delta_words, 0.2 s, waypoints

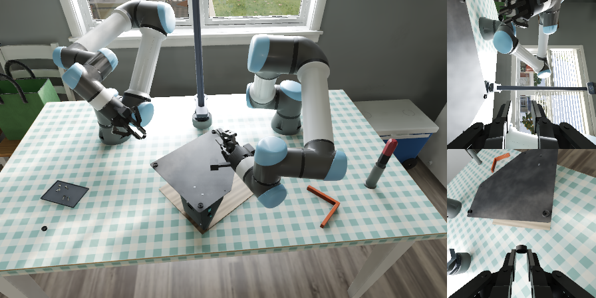R -308 657 812, 61 79 -7, -54 35 -77, 16. L -3 602 718, -50 0 86, 0 -100 0, 31. Camera 1638, 1 67 74, 100 -1 0

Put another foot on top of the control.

R right 53 up 13 near 12 tipnear 8 ccw 2 tipright 3 close 7 L right 0 tipaway 0
